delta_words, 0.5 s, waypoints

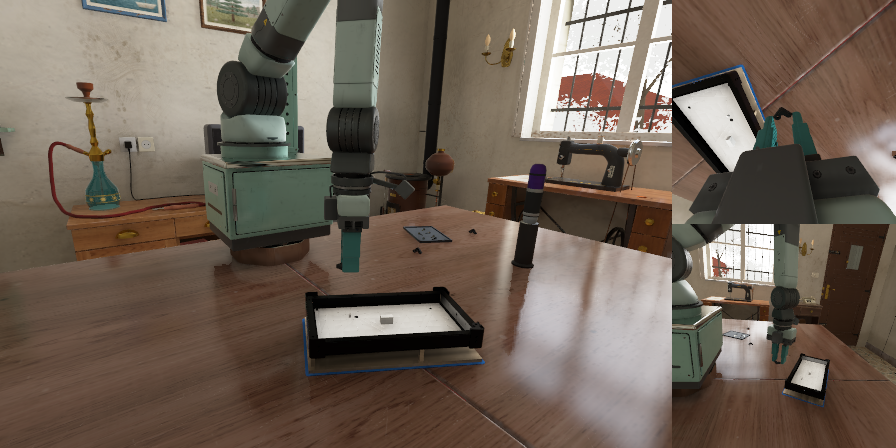R 28 226 576, 0 100 0, -5 0 100, 25. Camera 307, 0 27 96, 100 -2 0

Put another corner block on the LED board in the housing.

R left 46 down 3 near 62 cw 36 close 3
